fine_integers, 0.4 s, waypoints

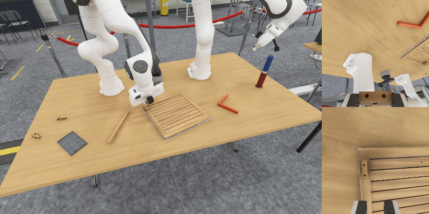R 399 -129 863, -28 9 -96, -22 96 15, 22. L 312 574 1054, -24 -48 -84, 73 -66 17, 40. Camera 1155 -205 1467, -74 14 -65, 23 97 -5
39903,-12933,86329,3554,-28411,-1760,2158,31157,57359,105431,24983,10419,-5963,4004

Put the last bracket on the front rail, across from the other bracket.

46835,-8754,91431,2772,-29125,-8232,2158,36085,49121,104713,24001,10792,-6043,3006
